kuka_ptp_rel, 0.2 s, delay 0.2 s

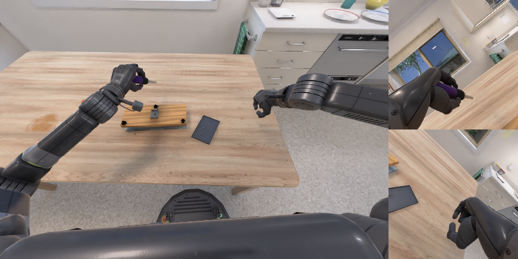R joints 110 73 -112 128 55 -62 65, 441 -286 143, 0 0 -100, 100 0 0, 2, tips 18 34 107, 18 60 108, 7 43 74, -10 40 66, -21 39 60. L joints 42 51 -42 119 4 -44 56, 578 186 213, 70 -16 -70, -67 18 -72, 22, tips 16 -27 124, 23 -64 125, 5 -66 124, -10 -43 56, -22 -42 50. Torso joints 246. Base. Head -3 53. Camera 106 -5 560, 53 -4 -84, -6 -100 0

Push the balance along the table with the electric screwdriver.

R: GRIP(2.7)
L: PTP_REL {A1 -0.39, A2 -0.16, A3 0.19, A4 -0.03, A5 -0.76, A6 0.37, A7 0.19}
L: GRIP(7.2)
